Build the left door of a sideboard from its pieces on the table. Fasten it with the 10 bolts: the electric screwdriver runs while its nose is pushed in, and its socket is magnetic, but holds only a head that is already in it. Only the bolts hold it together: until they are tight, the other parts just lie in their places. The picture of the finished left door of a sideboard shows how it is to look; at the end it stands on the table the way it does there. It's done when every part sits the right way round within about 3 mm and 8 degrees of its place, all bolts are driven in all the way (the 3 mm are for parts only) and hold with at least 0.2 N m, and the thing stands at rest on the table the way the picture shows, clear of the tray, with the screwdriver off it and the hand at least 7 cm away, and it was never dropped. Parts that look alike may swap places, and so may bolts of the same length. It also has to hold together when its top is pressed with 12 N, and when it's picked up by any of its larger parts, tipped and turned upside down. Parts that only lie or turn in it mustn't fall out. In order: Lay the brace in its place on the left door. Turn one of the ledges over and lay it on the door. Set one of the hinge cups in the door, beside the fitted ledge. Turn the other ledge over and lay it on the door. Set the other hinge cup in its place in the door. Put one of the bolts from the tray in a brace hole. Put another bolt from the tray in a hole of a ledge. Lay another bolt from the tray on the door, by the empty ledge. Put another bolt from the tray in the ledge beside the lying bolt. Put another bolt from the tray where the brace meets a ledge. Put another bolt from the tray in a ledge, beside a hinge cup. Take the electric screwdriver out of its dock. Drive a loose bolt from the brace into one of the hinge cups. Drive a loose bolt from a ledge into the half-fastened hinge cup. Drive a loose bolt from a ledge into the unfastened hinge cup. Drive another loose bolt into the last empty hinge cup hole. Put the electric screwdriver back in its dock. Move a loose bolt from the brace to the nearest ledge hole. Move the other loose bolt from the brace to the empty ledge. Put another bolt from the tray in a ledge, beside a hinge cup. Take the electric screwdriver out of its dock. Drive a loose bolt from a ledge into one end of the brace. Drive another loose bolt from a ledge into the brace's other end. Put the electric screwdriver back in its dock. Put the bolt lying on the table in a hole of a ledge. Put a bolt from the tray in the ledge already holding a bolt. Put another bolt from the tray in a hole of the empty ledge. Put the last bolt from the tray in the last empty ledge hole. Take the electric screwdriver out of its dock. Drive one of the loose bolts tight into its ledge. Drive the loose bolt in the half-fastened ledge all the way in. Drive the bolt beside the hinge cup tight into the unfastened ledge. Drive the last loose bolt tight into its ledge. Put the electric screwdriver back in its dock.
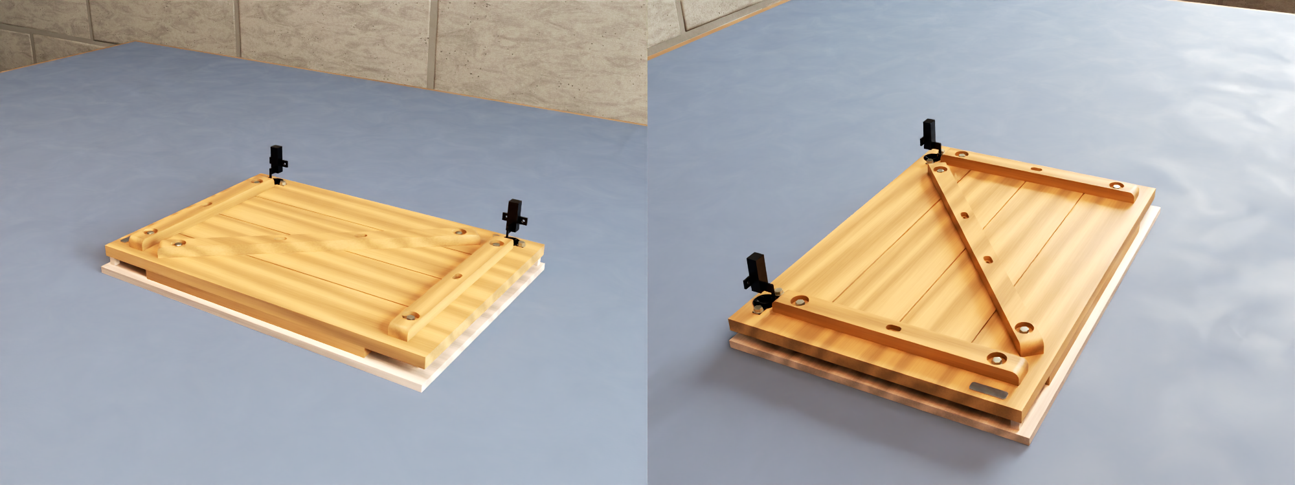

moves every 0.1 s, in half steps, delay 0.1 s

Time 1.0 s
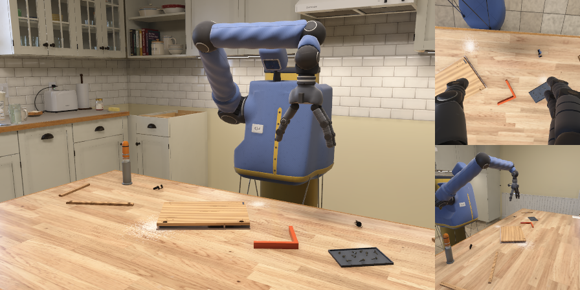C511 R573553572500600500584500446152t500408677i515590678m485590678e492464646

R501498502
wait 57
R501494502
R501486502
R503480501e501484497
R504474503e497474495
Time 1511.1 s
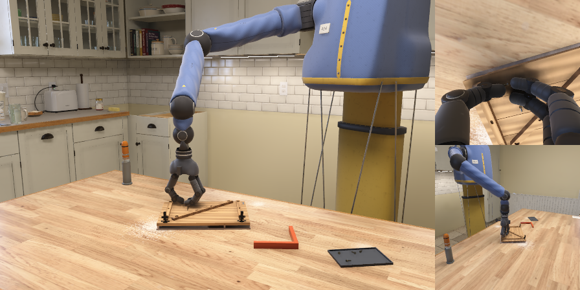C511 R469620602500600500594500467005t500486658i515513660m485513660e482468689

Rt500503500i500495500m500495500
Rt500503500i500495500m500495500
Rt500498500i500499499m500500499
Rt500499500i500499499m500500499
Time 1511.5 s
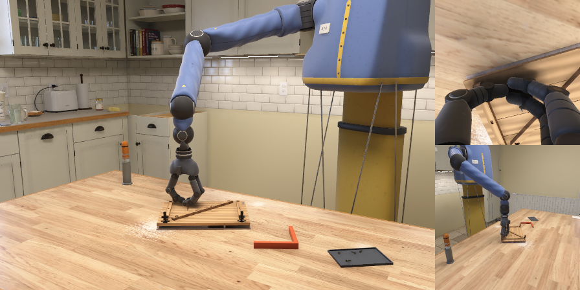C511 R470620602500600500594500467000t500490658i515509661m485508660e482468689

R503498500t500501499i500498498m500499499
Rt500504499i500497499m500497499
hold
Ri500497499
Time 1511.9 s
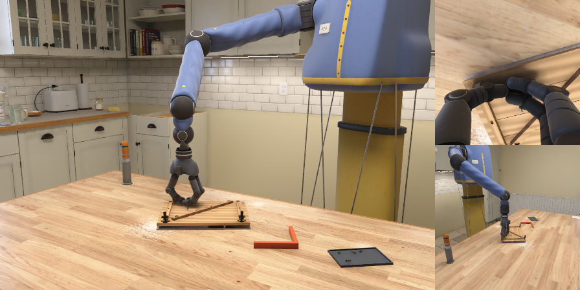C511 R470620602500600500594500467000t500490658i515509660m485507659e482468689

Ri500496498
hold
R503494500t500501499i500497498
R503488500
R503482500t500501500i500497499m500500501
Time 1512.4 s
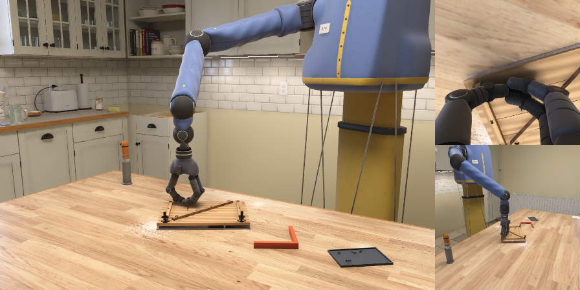C511 R470620602500600500595500467000t500490658i515509660m485506659e482468689

R503480500t500501500i500498499
R503486500
Ri500498499
R501496498
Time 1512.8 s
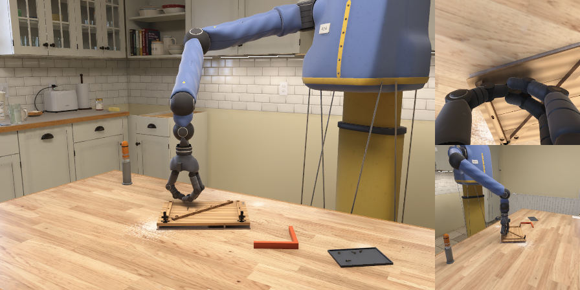C511 R470617602500600500595500467000t500490658i515508660m485506660e481466690

hold
hold
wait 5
R502492501
R495478503
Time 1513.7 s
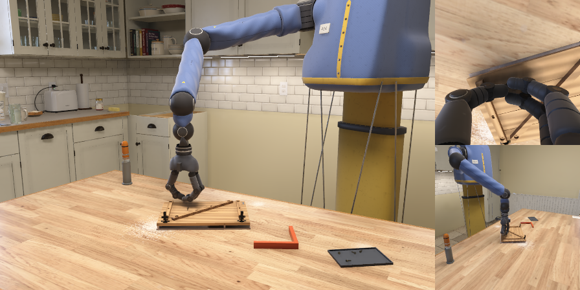C511 R470616602500600500594500467000t500490658i515508660m485506660e481466690

R491472505500490500500
R491478505500468500500
R492486504500448500500
R492490504500438500500e501470480
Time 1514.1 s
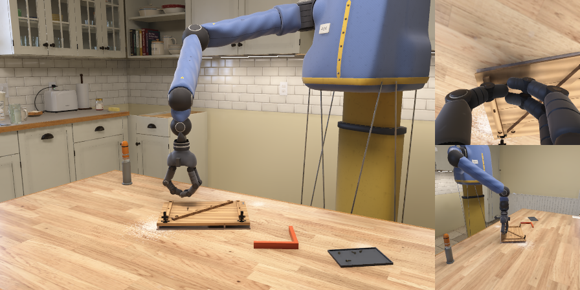C511 R467612603500600500599500483000t500490658i515508660m485506660e479462691

R489488504500434500500
R486490504500432500500
R483490504500432500500e501492493
R483490504500432500500
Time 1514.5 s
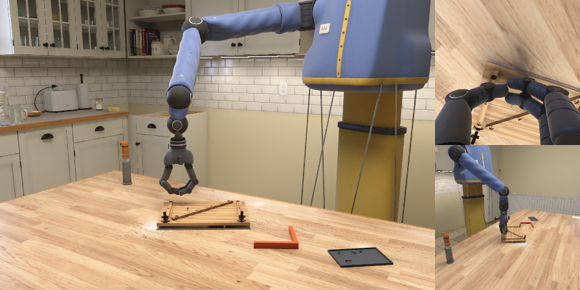C511 R465611604500600500596500527000t500490658i515508660m485506660e479455688

R485490506500434500500e502506501
R485492503499434502500
R488500505499436502500e503512500
R492496501499442502500t500501499e501512498
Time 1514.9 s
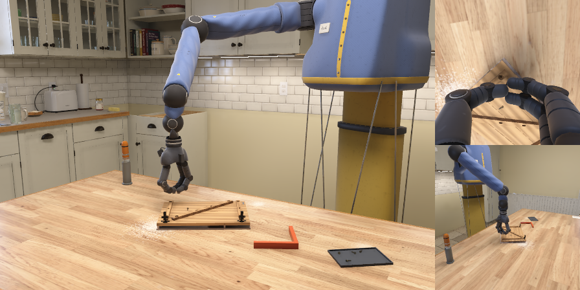C511 R460610605500600500565500576000t500490658i515508660m485506660e479453688

R493500502500454500500
R490506502502474501500e504516493
R489512501502490501500
R496522502500498500500e507540501
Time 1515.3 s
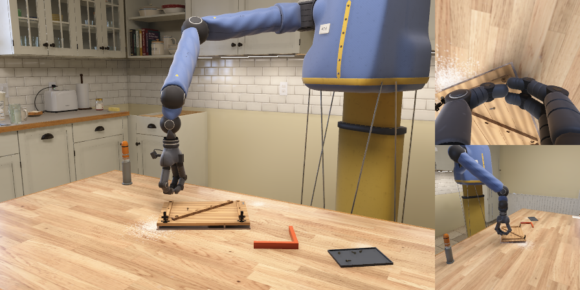C511 R458610605500600500542500591000t500490658i515508660m485506660e479454688

R501518498
R505512504
Ri500499500
hold
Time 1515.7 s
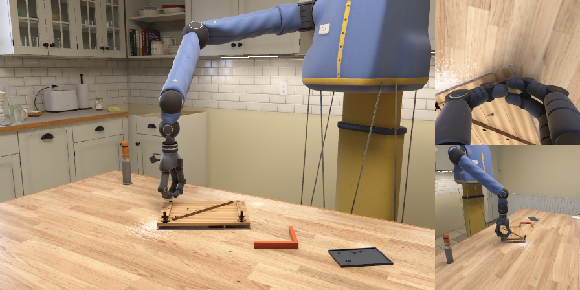C511 R457615606501600500541500591000t500490658i515508660m485506660e480459689

hold
Ri500498499
hold
hold
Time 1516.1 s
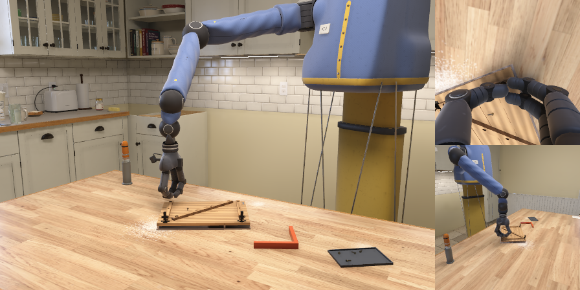C511 R457615606500600500541500591000t500490658i515508661m485506660e480459689

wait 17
R504502498
R503508497
R504508498
hold
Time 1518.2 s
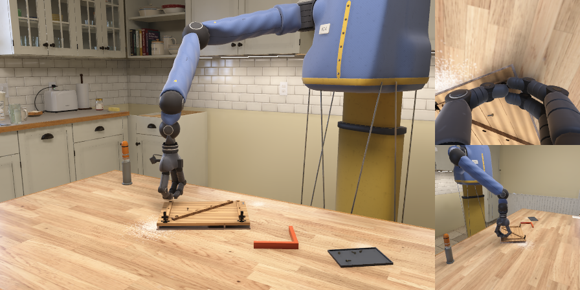C511 R457616605500600500541500591000t500490658i515508660m485506660e480460688

hold
hold
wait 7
Rt500501500i500499500
Rt500499500i500501500m500501500
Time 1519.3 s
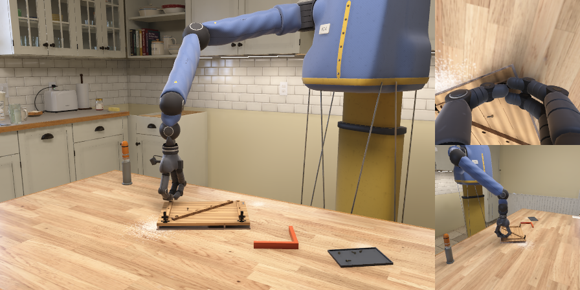C511 R457616605500600500541500591000t500490658i515508661m485506660e480461688

Rt500497500i500503500m500503500
Rt500496500i500504500m500504500
Rt500493500i500508500m500509500
hold
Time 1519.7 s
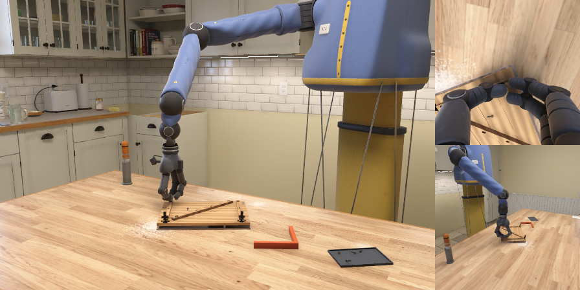C511 R457616605500600500541500591001t500487658i515511661m485509660e480461688

hold
hold
hold
Ri500500499
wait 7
R505486497
